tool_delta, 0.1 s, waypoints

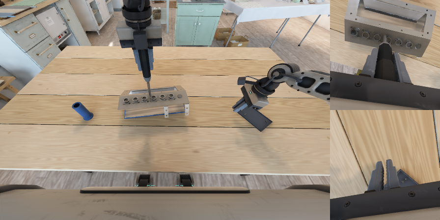R 341 435 314, -22 97 2, 10 0 100, 7. L -66 227 342, 0 100 0, 99 0 13, 28. Base. Head 0 55. Camera 492, 0 82 57, 100 0 0

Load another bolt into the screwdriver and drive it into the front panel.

R491506499499496519501 L499500499500500500472 B500500501 E499498
